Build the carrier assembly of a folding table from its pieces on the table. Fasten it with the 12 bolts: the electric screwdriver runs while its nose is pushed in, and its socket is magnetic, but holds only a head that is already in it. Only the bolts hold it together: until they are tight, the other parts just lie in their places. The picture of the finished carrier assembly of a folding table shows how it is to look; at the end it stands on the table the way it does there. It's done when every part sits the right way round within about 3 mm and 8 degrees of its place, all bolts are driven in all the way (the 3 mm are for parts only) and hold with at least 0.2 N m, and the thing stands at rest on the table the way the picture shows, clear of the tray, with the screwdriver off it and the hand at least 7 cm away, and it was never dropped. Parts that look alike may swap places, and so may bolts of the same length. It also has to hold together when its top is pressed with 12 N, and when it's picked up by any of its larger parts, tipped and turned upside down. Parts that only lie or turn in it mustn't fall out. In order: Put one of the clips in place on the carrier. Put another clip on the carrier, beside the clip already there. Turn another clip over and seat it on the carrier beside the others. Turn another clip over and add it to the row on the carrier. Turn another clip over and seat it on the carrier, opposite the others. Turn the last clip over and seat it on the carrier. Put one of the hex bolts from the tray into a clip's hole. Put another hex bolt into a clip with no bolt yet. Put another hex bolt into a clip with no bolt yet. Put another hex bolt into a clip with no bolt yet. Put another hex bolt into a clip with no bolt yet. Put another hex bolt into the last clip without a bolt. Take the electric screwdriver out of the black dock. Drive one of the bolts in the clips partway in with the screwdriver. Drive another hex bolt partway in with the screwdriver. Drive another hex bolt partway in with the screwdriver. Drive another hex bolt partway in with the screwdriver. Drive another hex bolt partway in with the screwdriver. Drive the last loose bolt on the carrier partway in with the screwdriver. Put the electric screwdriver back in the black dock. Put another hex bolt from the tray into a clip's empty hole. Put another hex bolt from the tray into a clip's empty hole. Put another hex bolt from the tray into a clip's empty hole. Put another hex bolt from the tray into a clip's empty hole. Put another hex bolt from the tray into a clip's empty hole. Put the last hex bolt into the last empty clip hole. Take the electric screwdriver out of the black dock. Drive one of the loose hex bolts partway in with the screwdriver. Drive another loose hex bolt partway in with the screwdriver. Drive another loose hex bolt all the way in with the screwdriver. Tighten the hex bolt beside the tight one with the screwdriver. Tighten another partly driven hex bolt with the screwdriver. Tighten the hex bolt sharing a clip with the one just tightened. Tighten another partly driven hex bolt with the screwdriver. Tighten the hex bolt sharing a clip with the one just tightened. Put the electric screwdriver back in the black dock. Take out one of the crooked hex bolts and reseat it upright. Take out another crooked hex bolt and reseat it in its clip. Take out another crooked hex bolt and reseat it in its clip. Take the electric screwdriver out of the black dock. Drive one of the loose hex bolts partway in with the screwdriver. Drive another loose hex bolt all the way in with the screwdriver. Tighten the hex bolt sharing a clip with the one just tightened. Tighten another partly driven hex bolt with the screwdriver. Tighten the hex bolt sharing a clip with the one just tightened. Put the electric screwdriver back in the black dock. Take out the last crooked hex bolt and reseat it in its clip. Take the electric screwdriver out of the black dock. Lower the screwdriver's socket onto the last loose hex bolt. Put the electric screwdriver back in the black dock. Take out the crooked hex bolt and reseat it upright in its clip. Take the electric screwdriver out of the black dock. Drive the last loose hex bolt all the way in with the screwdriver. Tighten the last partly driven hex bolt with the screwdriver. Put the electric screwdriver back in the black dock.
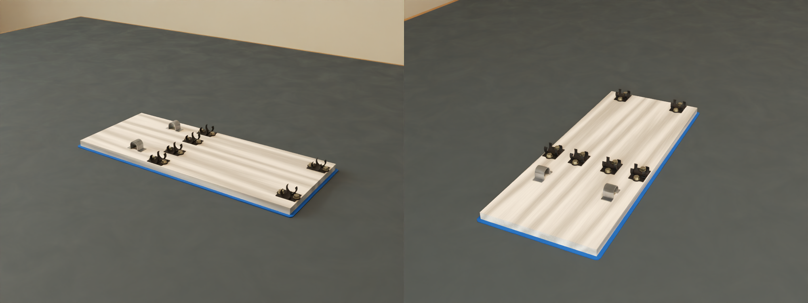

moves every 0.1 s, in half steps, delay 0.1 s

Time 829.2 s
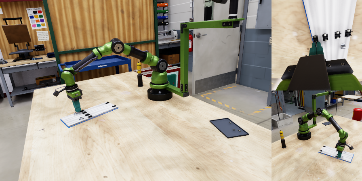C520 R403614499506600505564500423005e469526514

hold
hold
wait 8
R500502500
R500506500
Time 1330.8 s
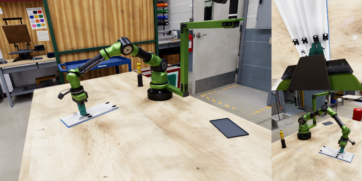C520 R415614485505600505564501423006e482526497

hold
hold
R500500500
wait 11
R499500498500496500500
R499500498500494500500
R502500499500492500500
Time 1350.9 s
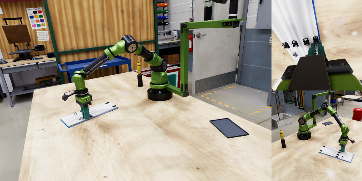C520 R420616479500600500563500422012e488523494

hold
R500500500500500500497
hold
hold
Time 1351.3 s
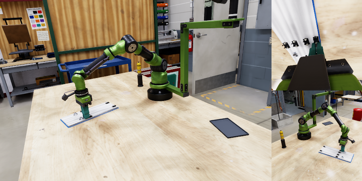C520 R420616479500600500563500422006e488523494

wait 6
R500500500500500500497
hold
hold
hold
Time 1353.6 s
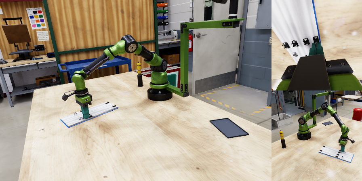C520 R420616479500600500563500422006e488523494

R500494500
R500492500
R500492500
R500494500
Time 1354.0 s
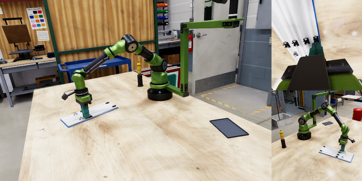C520 R420615479500600500563500422006e488522494

R500496500
R500496500
hold
R500498500
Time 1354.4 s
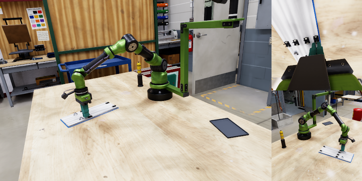C520 R420614479500600500563500422006e488522494

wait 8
R500498500
R500496500
R504494495
R509492489
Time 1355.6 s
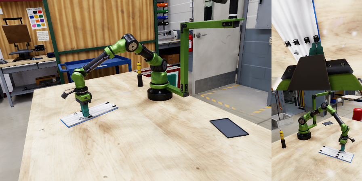C520 R420613479500600500563500422006e489522494

R520490476500498500500
R529490464
R527492466
R516496478500498500500
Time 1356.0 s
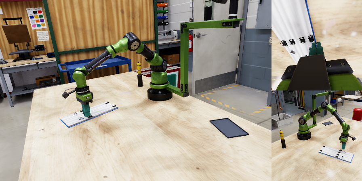C520 R425611473500600500563500423006e493520492

R507498490
R505500496
hold
hold
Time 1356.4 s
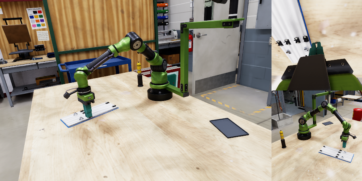C520 R426611471500600500564500423006e494520492

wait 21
R500496500
R499490498
R499476498
R502464499
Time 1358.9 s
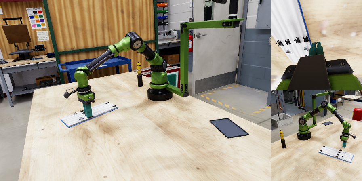C520 R426609471500600500564500423006e494519493

R513468491497494502500
R530482481496488505500
R553494467491478509500
R572500453488470511500
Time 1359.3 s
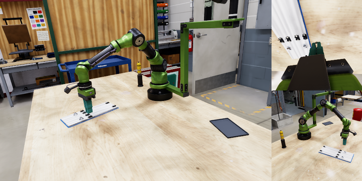C520 R431604468497600498569500427006e500513494

R583504445487464512500
R588504441484460512500
R592504443483460510500
R593504445481460508500
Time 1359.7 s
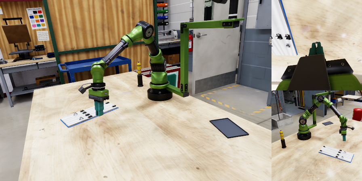C520 R449604456491598485586500449006e512505498

R593504445480460507500
R596502448480460507500
R596502452479460505500
R596502455480460502500
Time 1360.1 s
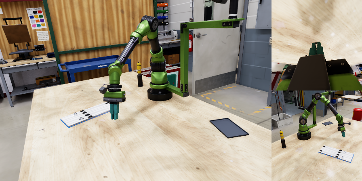C520 R469605445492595468597500476006e516499505

R594504459480460502500
R595504461478460501500
R596504465479460498500
R598504469478460496500e474500512
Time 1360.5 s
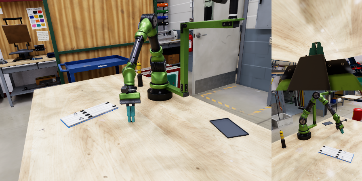C520 R490606436503588453600500506006e513497509

R599504473479460495500
R600504477479458495500
R599504480480458492500
R600504482480460490500
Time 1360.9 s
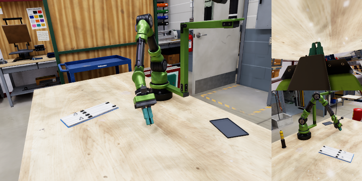C520 R511607431521580444594500535006e507499509

R604504487480460490500
R605504491482458488500
R603504495483458487500
R604504497482460486500
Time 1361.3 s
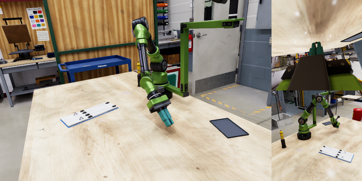C520 R533608428544570444579499561006e503504504

R604504501484460485500
R605504505485458483500
R606506507487458482500
R606506507490460483500
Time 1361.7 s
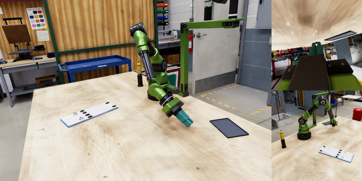C520 R556609429568557453557500582006e500513495

R605504508492460481500
R603504509490460480500
R600506512493462480500
R595508512494464482500
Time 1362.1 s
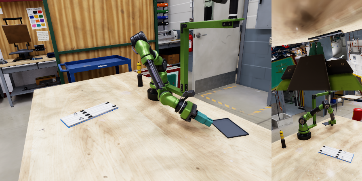C520 R578610430586543473530500595006e503525484

R580508511497470485500
R559508509499478488500
R534510505500488493500
R513512501
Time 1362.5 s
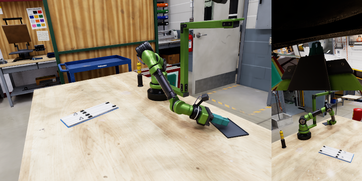C520 R593612433594534490511500599006e508533477

R502512499
R500510500500500500500
R498506501
R498504501
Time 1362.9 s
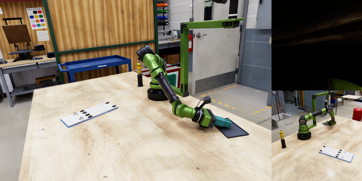C520 R594614433594533491510500600006e508535476

hold
hold
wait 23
R500500500500500500507
hold
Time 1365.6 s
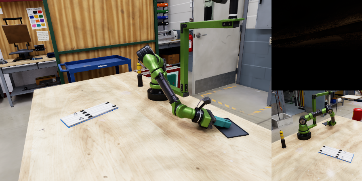C520 R594614433594533491510500600006e508535476

hold
hold
hold
R500496500
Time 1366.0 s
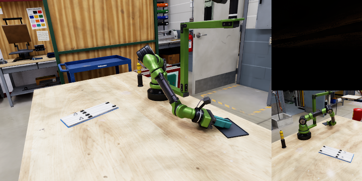C520 R594614433594533491510500600013e508535476

R500490500498500501500
R497488500500500507500
R493490500501500519500
R482496503504498539500
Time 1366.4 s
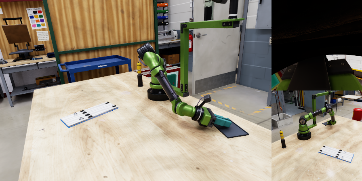C520 R593612433591539491510500600013e510530478

R474500504507498557500
R470500502507500564500e584416545
R471500501506502563500e574438540
R477500499503502545500
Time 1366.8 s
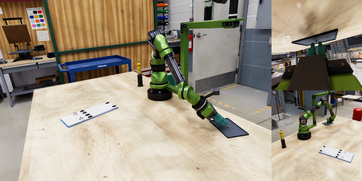C520 R587612434566575494509500600013e526514486

R487500499502500526500e531482515
hold
hold
hold
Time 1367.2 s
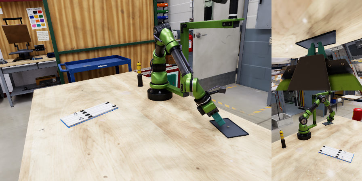C520 R586612434557582494509500600013e530511488

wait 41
R499500498500496500500
R500500497500490500500
R501502494500484500500
R503504493500476500500
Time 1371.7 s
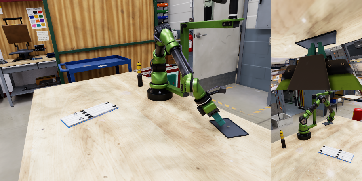C520 R586612433558582497504500600013e530513486

R501502492500472500500
R501502492500474500500
R500502493500478500500
R499502496501486502500
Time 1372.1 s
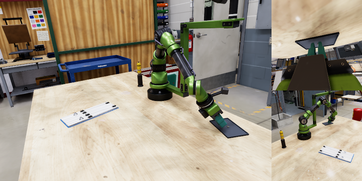C520 R586613431557582508486500599013e530518482

R500502497500492500500
hold
hold
hold
